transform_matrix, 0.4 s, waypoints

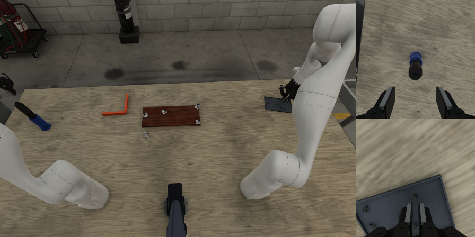R 511 -642 44, 0 0 -100, -53 -85 0, 8. L 420 671 277, 6 2 -100, 22 -98 0, 55. Camera -90 -4 813, 55 -3 -84, -5 -100 0
right matrix: 0.847 -0.531 -0.001 0.511 -0.531 -0.847 0.004 -0.642 -0.003 -0.003 -1.000 0.044; gripper: 0.008
left matrix: 0.973 0.221 0.063 0.420 0.221 -0.975 0.015 0.671 0.065 -0.001 -0.998 0.277; gripper: 0.055

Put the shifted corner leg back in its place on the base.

right matrix: 0.847 -0.531 -0.002 0.511 -0.531 -0.847 0.005 -0.642 -0.004 -0.003 -1.000 0.044; gripper: 0.009
left matrix: 0.973 0.221 0.062 0.420 0.221 -0.975 0.014 0.641 0.063 0.000 -0.998 0.267; gripper: 0.026
